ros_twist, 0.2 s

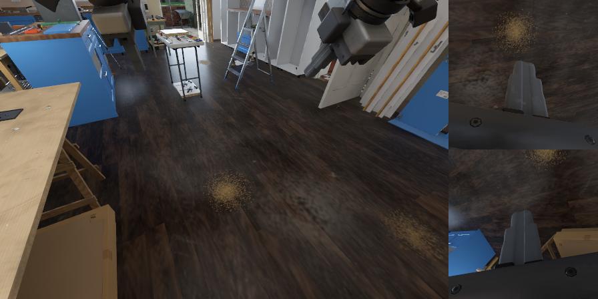R 516 -153 309, 49 20 -85, -81 -25 -53, 0. L 526 226 309, 31 5 -95, 91 28 32, 0. Base. Head 4 42. Camera 123 5 428, 74 5 -67, 7 -100 0

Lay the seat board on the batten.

right_twist: {linear: {x: 0.015, y: 0.061, z: 0.001}, angular: {x: 0.00, y: 0.04, z: 0.12}}
right_gripper: {position: 0.000}
left_twist: {linear: {x: -0.025, y: 0.066, z: -0.001}, angular: {x: 0.00, y: 0.01, z: 0.11}}
left_gripper: {position: 0.000}
cmd_vel: {linear: {x: -0.112, y: 0.003}, angular: {z: -0.21}}
head: {pan: 0.00, tilt: 0.00}
